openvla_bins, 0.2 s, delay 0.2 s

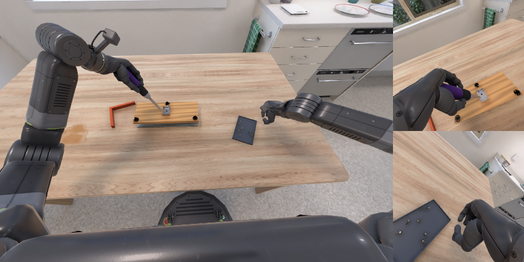R 316 -56 626, -1 53 85, 5 -85 53, 1, tips 18 35 107, 18 59 107, 6 43 74, -10 40 66, -22 39 59. L -225 -172 509, 34 56 76, 5 79 -61, 23, tips 15 -27 123, 24 -66 125, 6 -65 124, -10 -43 56, -22 -41 51. Base. Head -3 53. Camera 556, 0 -53 -85

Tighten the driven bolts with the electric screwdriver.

128 128 128 128 128 128 2 128 128 128 128 128 128 128 128 128 128 128 128 128 128 128 128 128 128 128 128 128 21 128 128 128 128 128 128 128 128 128 128 128 128 128 128 128 128 128 128 128 128
